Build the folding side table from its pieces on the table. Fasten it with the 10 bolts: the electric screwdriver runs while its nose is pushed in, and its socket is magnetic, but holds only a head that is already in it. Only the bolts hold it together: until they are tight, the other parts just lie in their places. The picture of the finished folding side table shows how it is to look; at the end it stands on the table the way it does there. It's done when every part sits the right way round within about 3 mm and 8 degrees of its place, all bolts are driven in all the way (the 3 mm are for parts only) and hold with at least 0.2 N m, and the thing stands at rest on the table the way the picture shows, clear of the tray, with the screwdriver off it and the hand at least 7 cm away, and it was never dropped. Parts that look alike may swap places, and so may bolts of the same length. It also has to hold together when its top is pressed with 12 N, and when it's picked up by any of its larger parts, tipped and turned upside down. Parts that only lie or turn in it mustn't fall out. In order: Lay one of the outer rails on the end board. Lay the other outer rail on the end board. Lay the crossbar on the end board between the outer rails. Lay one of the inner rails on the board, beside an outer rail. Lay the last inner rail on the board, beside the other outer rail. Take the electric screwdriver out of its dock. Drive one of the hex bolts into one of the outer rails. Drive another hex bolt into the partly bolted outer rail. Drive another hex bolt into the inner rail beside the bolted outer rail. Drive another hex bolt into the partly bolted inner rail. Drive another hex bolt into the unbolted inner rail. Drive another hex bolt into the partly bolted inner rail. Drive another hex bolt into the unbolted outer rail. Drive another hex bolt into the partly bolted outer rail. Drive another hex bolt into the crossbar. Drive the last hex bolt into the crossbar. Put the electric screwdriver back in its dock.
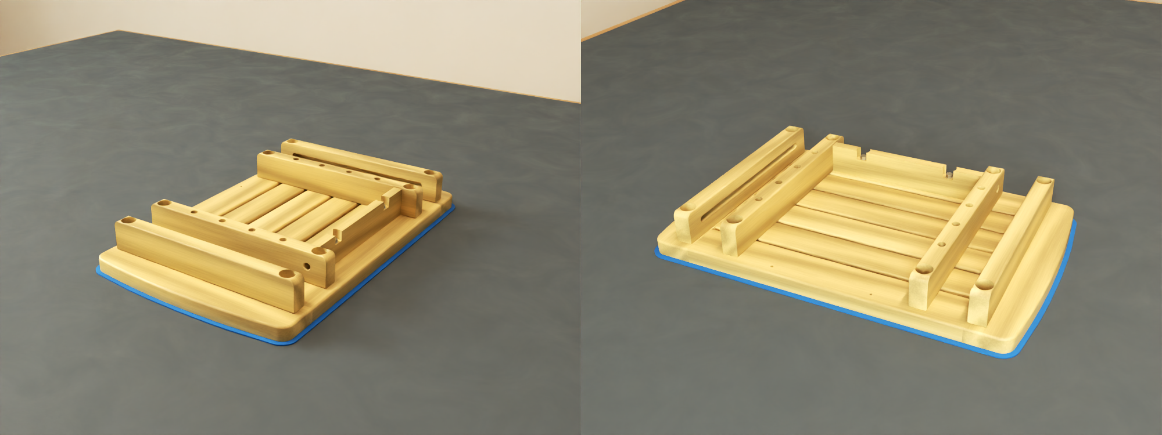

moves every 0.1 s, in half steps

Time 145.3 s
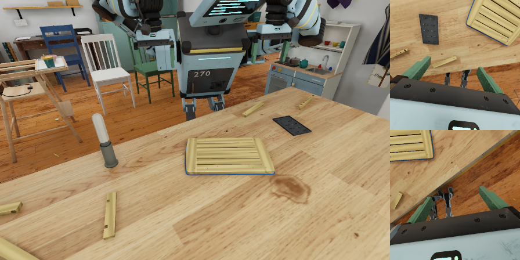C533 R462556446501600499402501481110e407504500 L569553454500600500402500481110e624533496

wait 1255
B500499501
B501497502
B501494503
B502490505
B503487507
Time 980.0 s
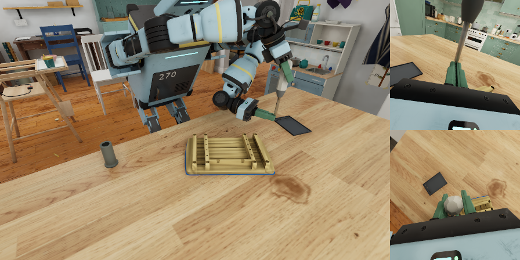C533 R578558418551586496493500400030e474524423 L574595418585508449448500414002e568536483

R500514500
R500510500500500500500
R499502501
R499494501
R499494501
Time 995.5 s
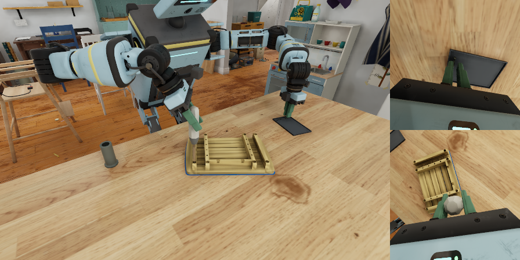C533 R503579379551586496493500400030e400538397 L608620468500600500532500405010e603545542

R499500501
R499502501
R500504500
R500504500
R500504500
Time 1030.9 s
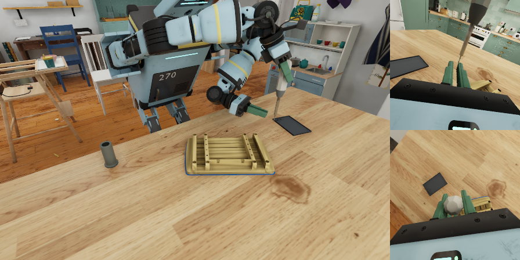C533 R577557418552585496493500400030e473524422 L568594426586516452452495412010e567532483

R490502493 L529520533505484532500
R478510485 L528522532505486532500
R461504474 L526514530504486531500
R447504466 L526514530502486532500
R434508459e435500455 L526514530504484534500
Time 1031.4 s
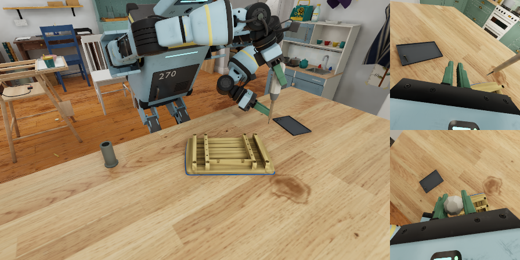C533 R569558413552585496493499400030e464524414 L576599435583545465468486406010e580531494

R428514454 L525516532505484532500
R425516454 L525514532504486531500
R425512454e427506461 L526512530502486532500
R425516451 L526514533504484534500e540512554
R427516450 L525514532504484531500
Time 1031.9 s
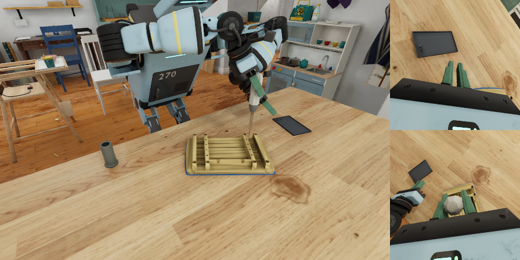C533 R549563400552585496493499400030e444526403 L583603444568570479488482402010e591533509

R428516448 L525518529504486531500
R425518448501500501500 L522520529505486532500
R425510448 L522512529502486532500
R431516454 L521512531502486532500
R441522461 L521512531504486534500
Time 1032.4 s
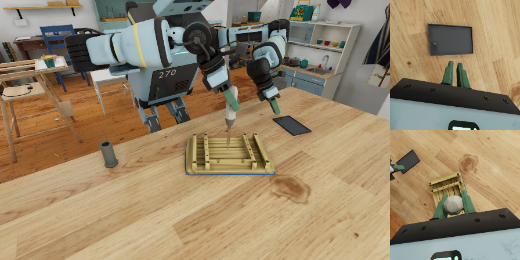C533 R529568386552585496493500400030e424531397 L589607452546588489506485401010e598536523

R455524471 L522512529505484532500
R477526486 L522510529504484531500
R494522497 L523510531502486532500
R501516501 L523510531504486534500
R501510501 L521514531504486531500
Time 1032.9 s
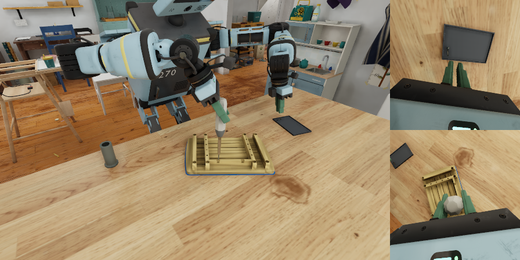C533 R523574382552585496493500400030e418536396 L595611460517599497524493403010e602540536

L519522529504486528500
L516532524503490523500
L509536511502494513500
L503532503
L500524500
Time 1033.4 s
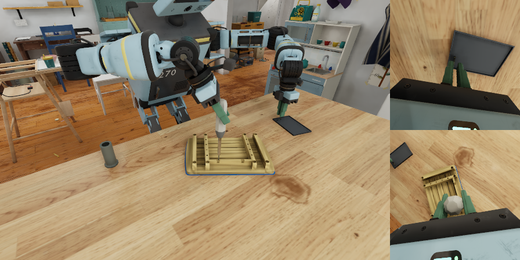C533 R523575382552585496493500400030e419536396 L599619465500600500533500405010e603546540

L500514500
L500506500
hold
hold
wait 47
R499500501
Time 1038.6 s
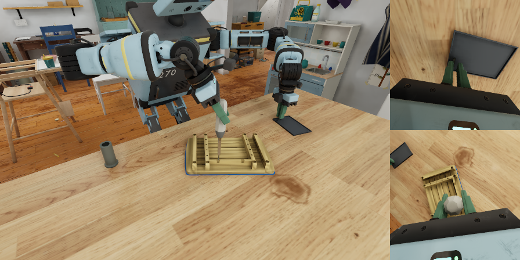C533 R523575382552585496493500400030e419536396 L599620465501600500533500405010e603546539

R499502501
R497504500
R499506501
R499506501
R500504500
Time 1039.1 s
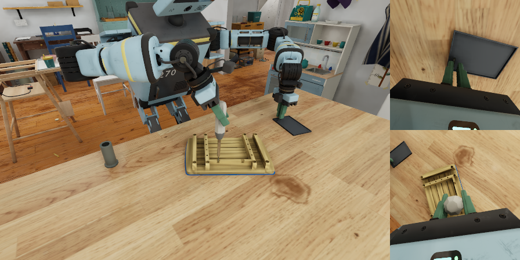C533 R523577382552585496493500400030e418537396 L599620465501600500533500405010e603546539

R500504500
R500504503
R499506501
R497506500
R497508500
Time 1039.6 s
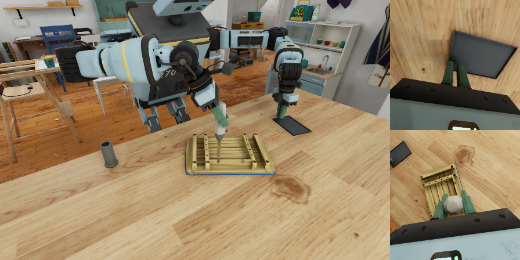C533 R523577382553585496493500400030e418537396 L599620465501600500533500405010e603546539

R500510500
hold
hold
R500510500
hold
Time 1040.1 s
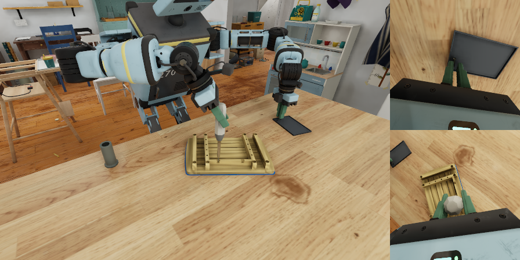C533 R523578382553585496493500400030e418538396 L599620465501600500533500405010e603546539

R500512500
R500514500
R500504500
R500500500
R501502499
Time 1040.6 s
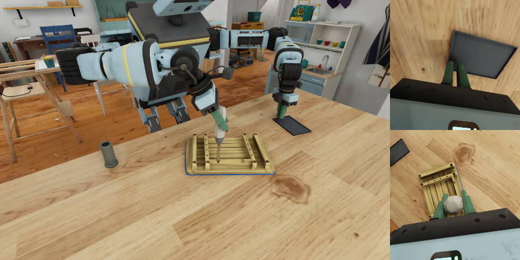C533 R523581382552585496493500400030e418539396 L599620465501600500533500405010e603546539

R500504497
R500502500
hold
R500498503
R497498503
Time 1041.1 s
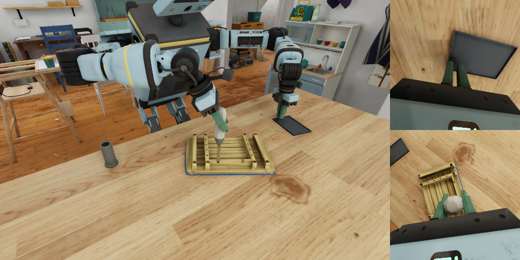C533 R523581382552585496493500400030e418539395 L599620465501600500533500405010e603546539

R497498500
R497498497
R500498497
R501500499
R503500503
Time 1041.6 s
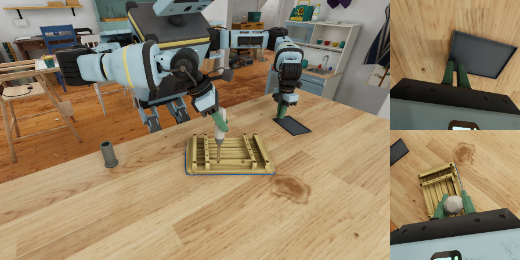C533 R523582382552585496493500400030e418539395 L599620465501600500533500405010e603546539

hold
R500498503
R497498503
R497500500
hold
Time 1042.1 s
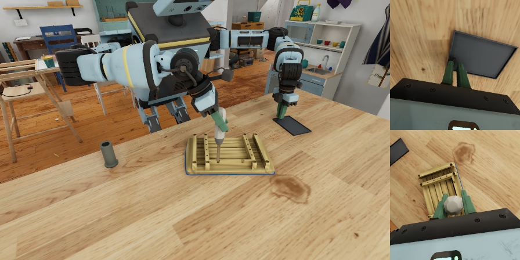C533 R523582382552585496493500400030e418539395 L599620465501600500533500405010e603546539

hold
hold
R501500501
hold
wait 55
L500502500
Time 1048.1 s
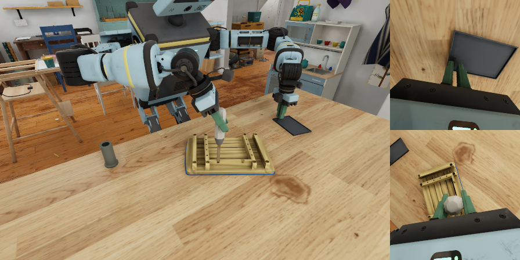C533 R523582382552585496493500400030e418539395 L599620465501600500533500405010e603546539

L500504500
R500502500 L499508501
R500504500 L499510501
R500508500 L500512500
R500510500 L500512497
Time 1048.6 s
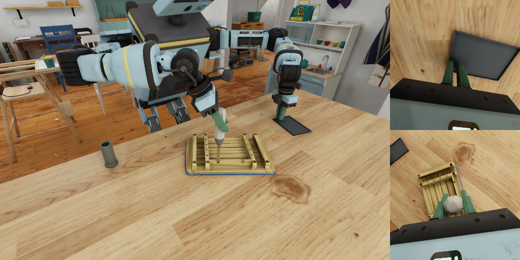C533 R523582382552585496493499400030e418539395 L599623465501600500533500405010e603547539

R500512500503500500500 L500512497
L501510499
R500510500
hold
R500510500
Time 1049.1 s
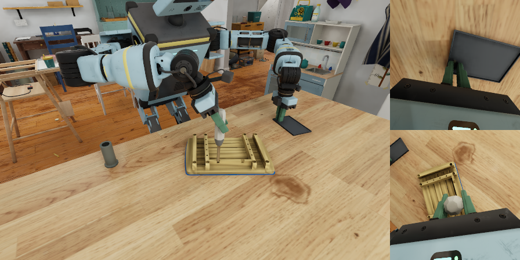C533 R523582382552585496493500400030e418540395 L598624465500600500532500405010e603548539

hold
R500510500
hold
R500510500
hold
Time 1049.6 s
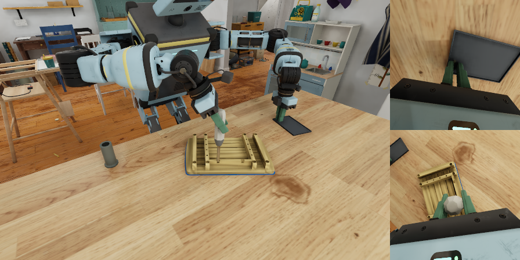C533 R523583382553585496493500400030e418540395 L598624465500600500533500405010e603548539

R500510500
hold
R500510500
hold
R500510500
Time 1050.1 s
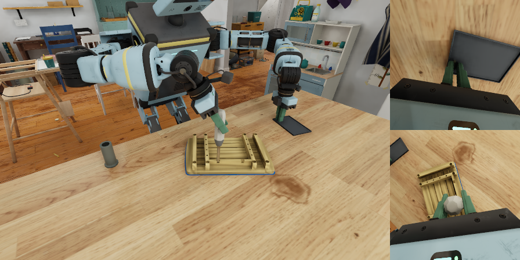C533 R523583382553585496493500400030e418540395 L598624465500600500533500405010e603548539

hold
R500510500
hold
R500512500
hold
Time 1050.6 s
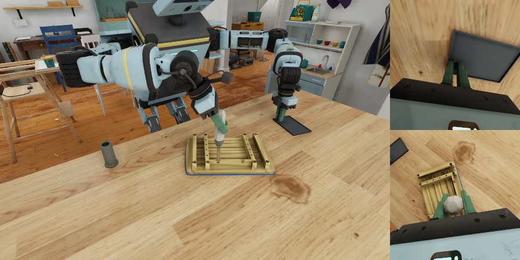C533 R523583382553585496493500400030e418540395 L598624465500600500533500405010e603548539

hold
hold
hold
hold
R501510501
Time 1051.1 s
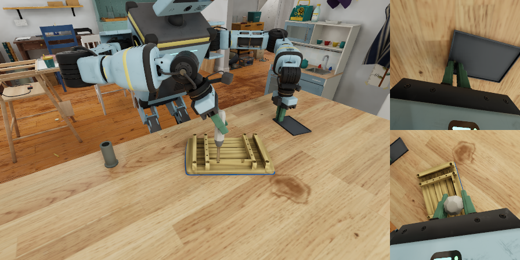C533 R523583382553585496493500400030e418540395 L598624465500600500533500405010e603548539

hold
R501512501
hold
hold
hold
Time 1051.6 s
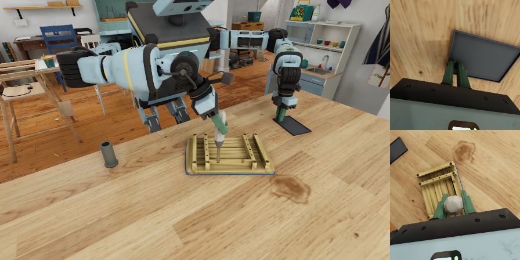C533 R523584382552585496493500400030e418541395 L598624465500600500533500405010e603548539

hold
R500512500
hold
hold
hold
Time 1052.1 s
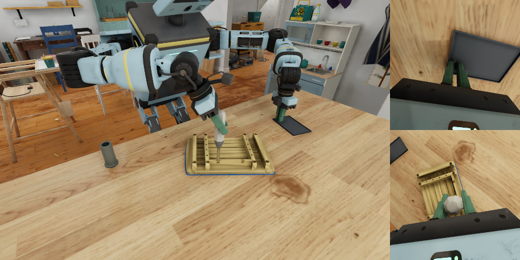C533 R523584382553585496493500400030e418541395 L599624465500600500533500405010e603548539

hold
R501512501
hold
hold
hold
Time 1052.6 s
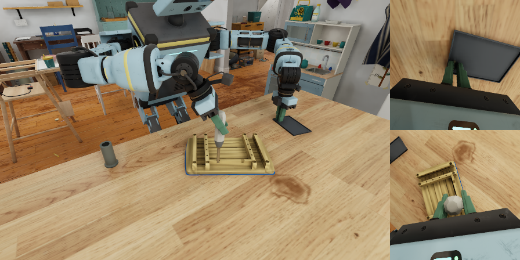C533 R523584382552585496493500400030e418541395 L599624465500600500533500405010e603548539

hold
hold
hold
hold
hold
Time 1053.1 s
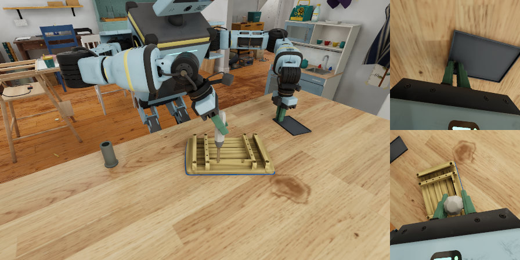C533 R523584382552585496493500400030e418541395 L599624465500600500533500405010e603548539

hold
hold
hold
hold
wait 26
R499508501 L500504500500500500490
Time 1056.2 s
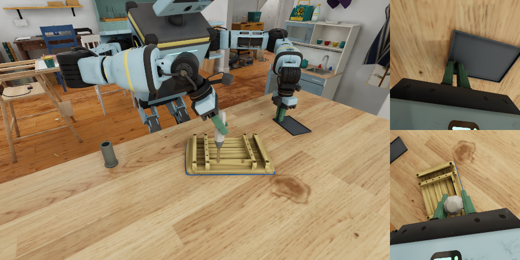C533 R523584382552585496493500400030e418541395 L599624465500600500533500405010e603548539

R499504501
R500498500 L501504499
R499490501
R506478506e507482501 L501498499
R520460516 L500488500
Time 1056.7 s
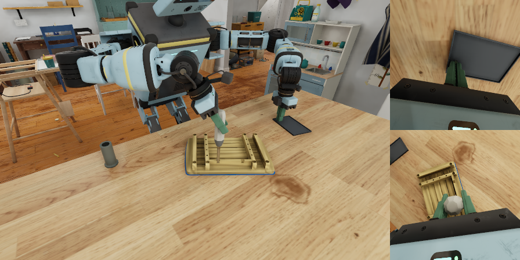C533 R523582382552585496493500400030e418539395 L599624465500600500533500405002e603548539

R540448530 L497472500500502497500
R558450538 L496456496498504493500
R566454544 L493454485498506484500
R571454548499500499500e568466518 L488468475498510476500
R572456546 L485480469498514470500e492478465
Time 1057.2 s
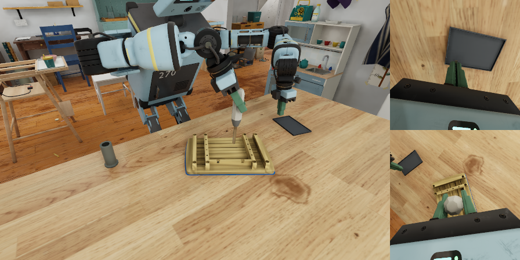C533 R538570393552585497493501400030e433532398 L597615462512599499527495404002e603544537

R572456543e573472525 L486486468496516469500
R570454545 L485486466496516469500
R565466545 L484492471498514468500
R568452545 L485482466495514468500
R568454545 L484484468495514468500e483482454
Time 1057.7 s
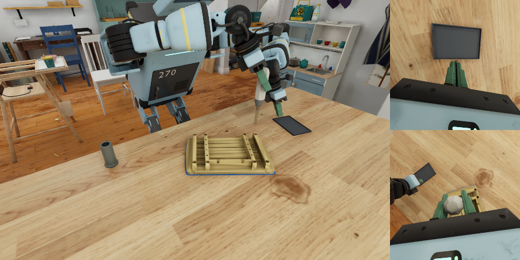C533 R558558405552585497493501400030e453525407 L593611453540591492510487401002e600540526

R568454545 L485484466495514468500
R565454545 L484486465498516468500
R561466544 L484486465498516468500
R553484537e555488555 L482482464495514468500
R537504524 L482482464496514469500e472492451
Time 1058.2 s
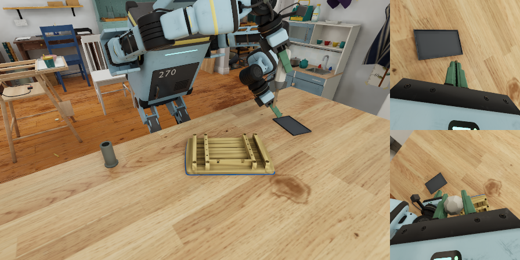C533 R575549417552585497493501400030e472521422 L588607443565574481491482402002e594537512

R516518509e514508511 L481484465498514468500
R501520501 L481480465496514466500
R497514500 L481482465496516469500
R499514501 L479488469496516469500
R500502500499500501500 L481482468495514468500
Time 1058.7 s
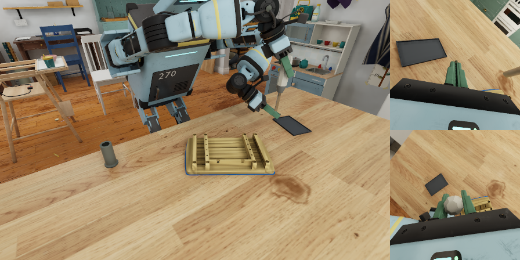C533 R577554419553585497493501400030e473523423 L583602433580551469472485405002e585535499

L479480464496514469500
L478480465498514468500
L478480465498516468500
L478482465496516469500
L481482468495514470500
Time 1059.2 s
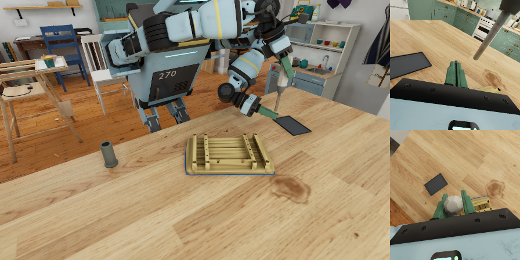C533 R577554418552585496493500400030e473523423 L577597424586523455456493411002e574535488

L481486474497512475500
L484490479498508479500
L488494486498506484500
L493496493500504492500
L497498497
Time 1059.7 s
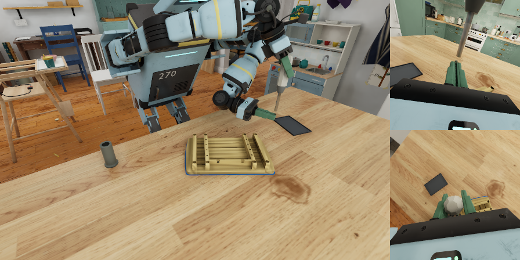C533 R577554418552585496493500400030e473523423 L574594418585507448448500414002e568536483

hold
hold
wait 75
R500502500
R500506500
R501508501
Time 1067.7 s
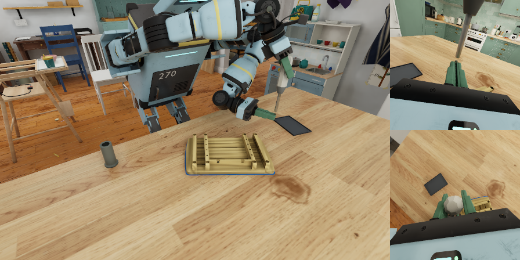C533 R577554419552585496493500400030e473523423 L574594418585508448448500414002e568536483

R501506501
R499506501
R500504500
R499504499
hold
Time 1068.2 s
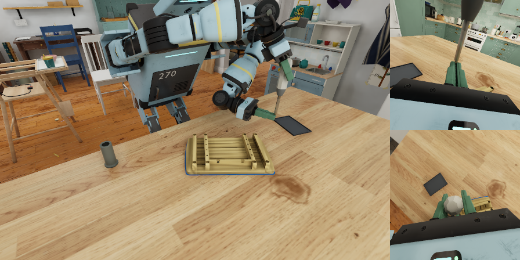C533 R577556419552585496493500400030e473524422 L574594418585508448448500414002e568536483

hold
L500498500
hold
R500500500
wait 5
R500504500 L500498500499500499500
R500510500
R500514500
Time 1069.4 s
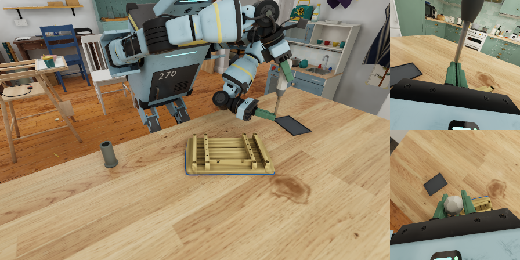C533 R577557419552585496493500400030e473524422 L574594418585508448448500414002e568536483

R500516500
R500514500
hold
R499500501
R499492501
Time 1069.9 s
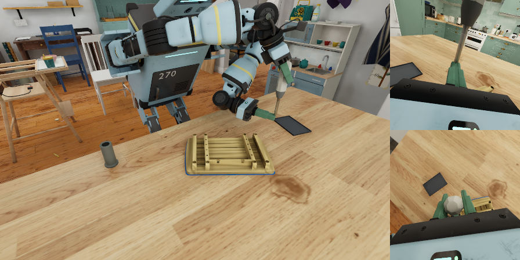C533 R577558418552585497493500400030e473525421 L574594418585508448448500415000e568536483

R500494503
hold
hold
hold
hold
